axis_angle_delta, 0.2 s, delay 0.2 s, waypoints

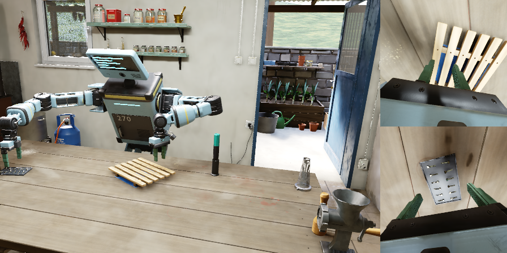R 585 -480 67, 0 0 -100, -97 -24 0, 110. L 392 289 101, 1 0 -100, 87 -48 0, 44. Base. Camera 1821 790 691, -94 -22 -26, -24 97 3

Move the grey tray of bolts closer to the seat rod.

right position: 0.0 0.0 -1.3; rotation: -0.48 -0.83 0.27 0.4
left position: 0.0 0.0 -0.1; rotation: 0.96 0.27 -0.05 0.3
base: 0.0 0.0 0.0
